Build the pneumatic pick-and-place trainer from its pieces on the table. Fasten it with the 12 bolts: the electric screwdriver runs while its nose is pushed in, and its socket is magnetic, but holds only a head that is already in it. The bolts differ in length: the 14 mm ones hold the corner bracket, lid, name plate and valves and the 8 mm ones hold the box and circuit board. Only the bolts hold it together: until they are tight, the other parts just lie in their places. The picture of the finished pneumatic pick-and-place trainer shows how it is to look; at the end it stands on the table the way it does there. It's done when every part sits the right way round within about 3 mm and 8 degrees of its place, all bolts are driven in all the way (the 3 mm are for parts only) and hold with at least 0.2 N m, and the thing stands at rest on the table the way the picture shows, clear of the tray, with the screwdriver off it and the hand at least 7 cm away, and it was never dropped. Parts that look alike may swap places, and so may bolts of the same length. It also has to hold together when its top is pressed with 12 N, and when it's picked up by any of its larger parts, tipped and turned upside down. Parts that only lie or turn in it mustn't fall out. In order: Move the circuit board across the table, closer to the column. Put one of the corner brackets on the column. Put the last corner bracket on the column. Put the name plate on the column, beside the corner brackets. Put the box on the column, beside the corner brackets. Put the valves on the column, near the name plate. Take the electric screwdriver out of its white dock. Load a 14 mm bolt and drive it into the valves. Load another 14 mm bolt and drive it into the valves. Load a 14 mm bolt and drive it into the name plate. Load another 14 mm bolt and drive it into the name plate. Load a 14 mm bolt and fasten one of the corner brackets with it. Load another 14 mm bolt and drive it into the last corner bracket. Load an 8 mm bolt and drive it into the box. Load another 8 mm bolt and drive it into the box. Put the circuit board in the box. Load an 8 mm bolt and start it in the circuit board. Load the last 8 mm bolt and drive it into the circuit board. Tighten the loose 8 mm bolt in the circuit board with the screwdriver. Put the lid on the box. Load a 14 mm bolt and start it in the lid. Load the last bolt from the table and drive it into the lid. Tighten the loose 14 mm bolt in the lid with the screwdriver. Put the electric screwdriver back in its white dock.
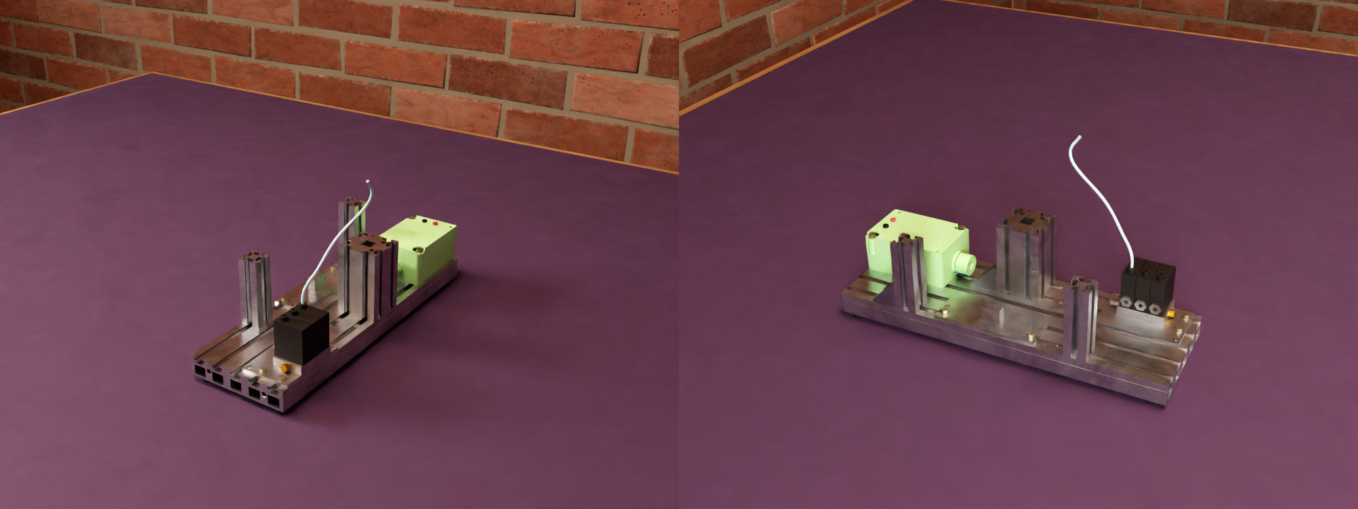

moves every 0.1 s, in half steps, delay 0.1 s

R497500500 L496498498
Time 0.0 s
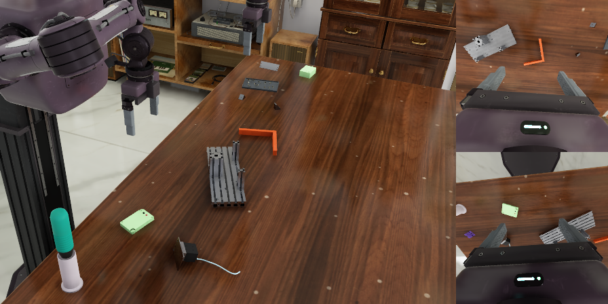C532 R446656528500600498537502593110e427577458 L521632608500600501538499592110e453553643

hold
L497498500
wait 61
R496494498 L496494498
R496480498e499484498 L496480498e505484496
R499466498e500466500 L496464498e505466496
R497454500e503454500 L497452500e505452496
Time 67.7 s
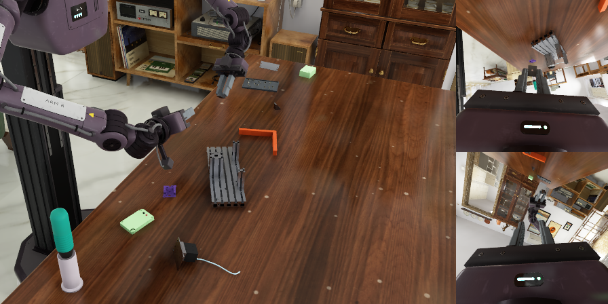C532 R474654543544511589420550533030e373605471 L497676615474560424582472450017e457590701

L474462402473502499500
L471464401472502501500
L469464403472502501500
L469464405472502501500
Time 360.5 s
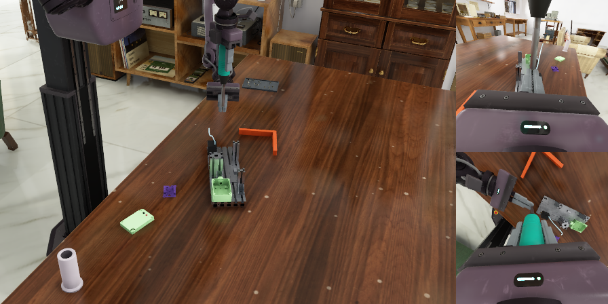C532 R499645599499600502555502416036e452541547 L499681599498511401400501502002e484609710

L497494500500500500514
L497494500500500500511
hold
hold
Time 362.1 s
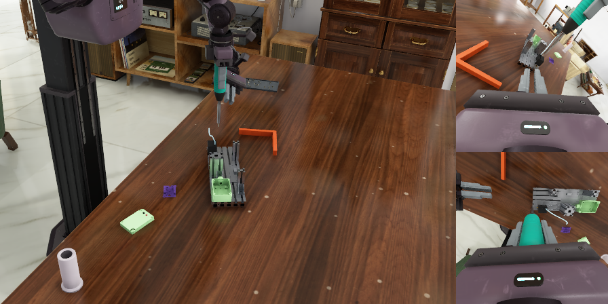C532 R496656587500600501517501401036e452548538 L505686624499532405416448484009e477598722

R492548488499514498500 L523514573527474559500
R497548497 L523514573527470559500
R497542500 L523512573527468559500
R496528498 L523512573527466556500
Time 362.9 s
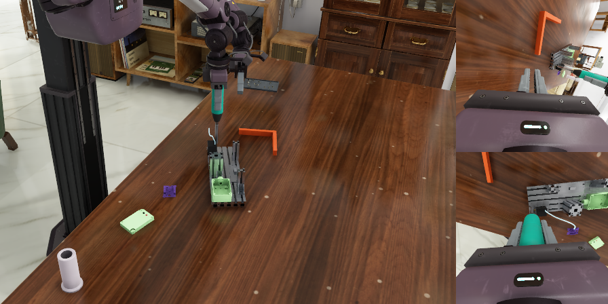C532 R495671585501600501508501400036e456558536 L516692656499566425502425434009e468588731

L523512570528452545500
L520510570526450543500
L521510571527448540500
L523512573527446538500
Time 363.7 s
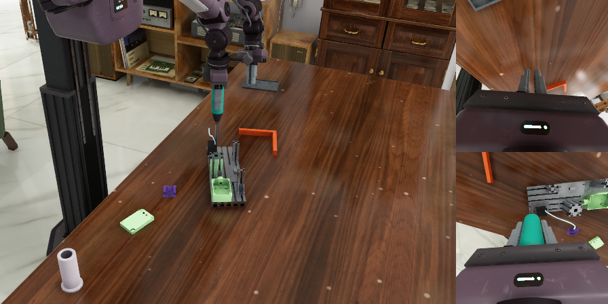C532 R495671585501600501508501400036e456558536 L528698689501590456587478456009e468587731

Re501498507 L524510574528438523500
L526508573527436519500
L520510572526436518500
L520508572526436515500
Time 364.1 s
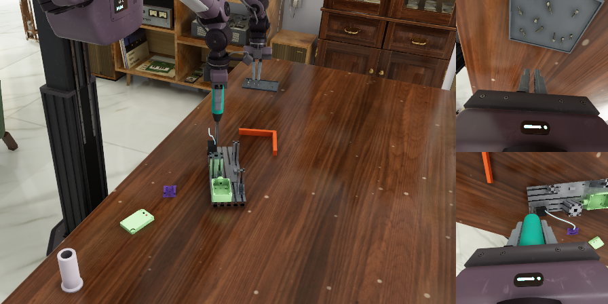C532 R495671585501600501508501400036e456557536 L534701705501597475600499500009e472587728

L521508571526436509500
L522510568525438505500
L518514561521446503500
L512518548518458503500
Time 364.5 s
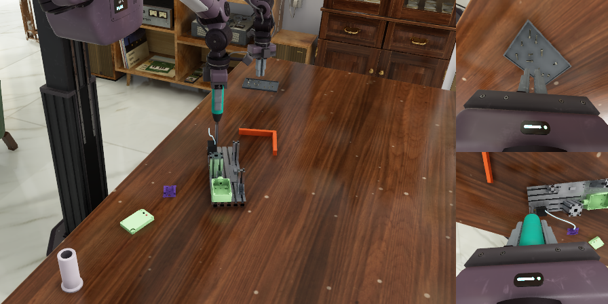C532 R495671585501600501508501400036e456558536 L539704721501600494588502547009e476589725

L505522527511474501500
L499522511504488499500
L496514501
L496504498
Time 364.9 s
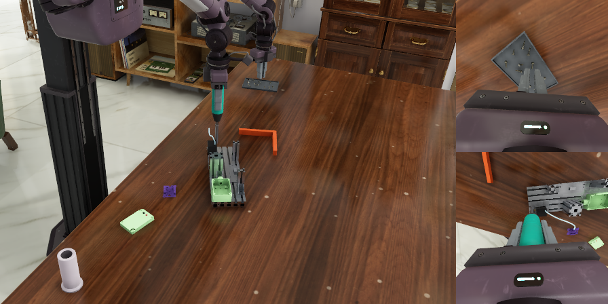C532 R495671585501600501508501400036e456558536 L541709727501600501579499562009e479593721

hold
hold
hold
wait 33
R496500498
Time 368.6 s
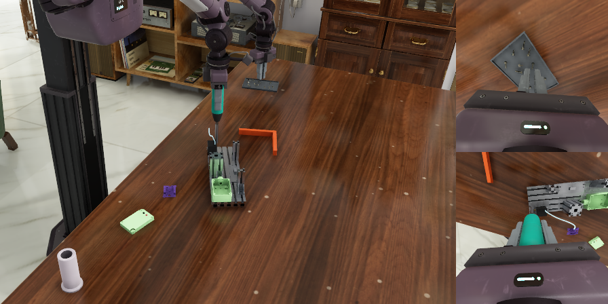C532 R495671585501600501508501400036e456558536 L541709727501600501579499561009e480593721

R494504500
R493506501
R496504501
R497502500
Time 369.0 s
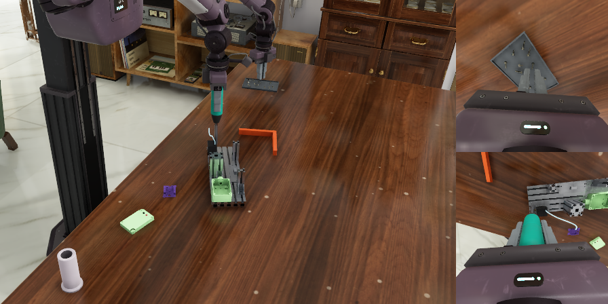C532 R494672585501600501508501400036e456558536 L541709727501600501579499561009e480593721

R497500497
R496502498
R496504498
R496506498
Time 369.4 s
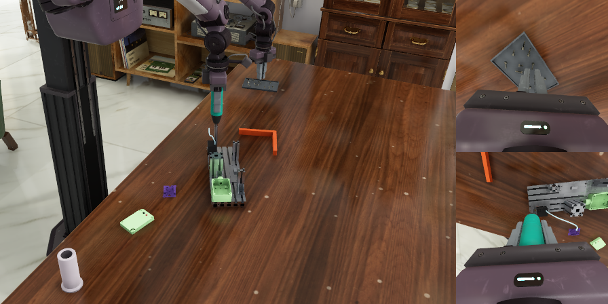C532 R494673585501600501508501400036e456559536 L540709727501600501579499561009e480593721

hold
hold
hold
hold
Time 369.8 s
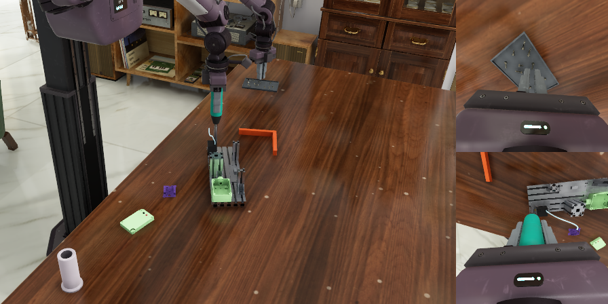C532 R494673585500600501508501400036e456559536 L540709727501600501579499561009e480593721

hold
hold
hold
hold
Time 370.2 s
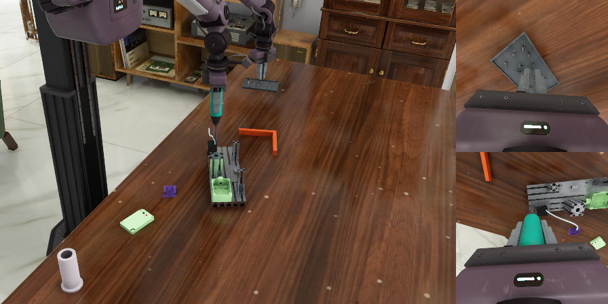C532 R494673585500600501508501400036e457559536 L540709727501600501579499561009e480593721

hold
hold
R499502498
hold
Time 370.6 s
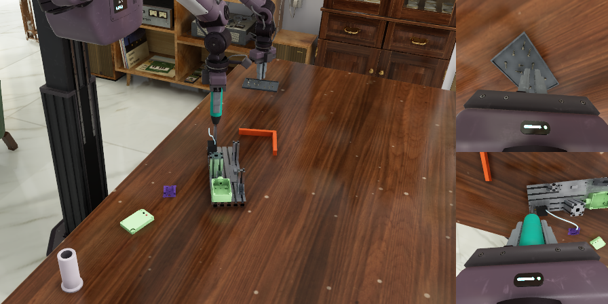C532 R494673585500600501508501400036e457559536 L540709727501600501579499561009e480593721

hold
R502502499
R504500499
hold
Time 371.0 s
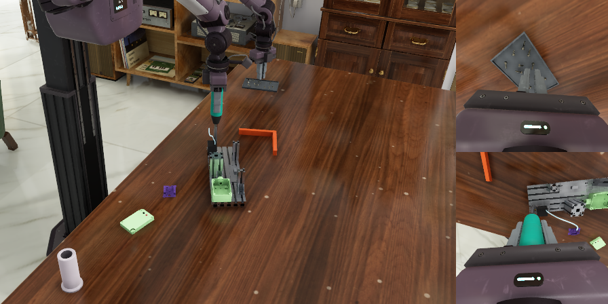C532 R494673585500600501508501400036e457559536 L540709727501600501579499561009e480593721

hold
hold
R498502501
hold
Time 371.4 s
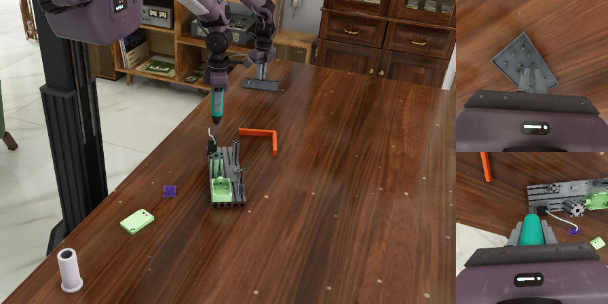C532 R495673585500600501508501400036e457559537 L540709727501600501579499561009e480593721

R494502500
R495502497
R496502495
R498502494
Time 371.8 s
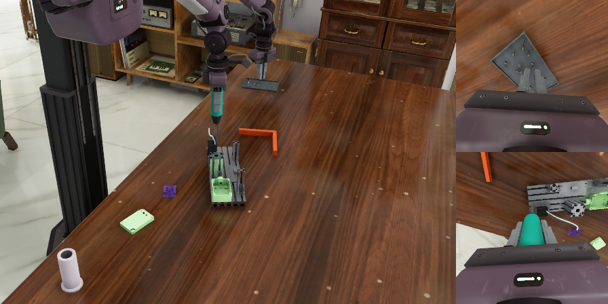C532 R494673585501600501508501400036e456559536 L540709727501600501579499561009e480593721

R500502494
hold
R503502497
R501502502
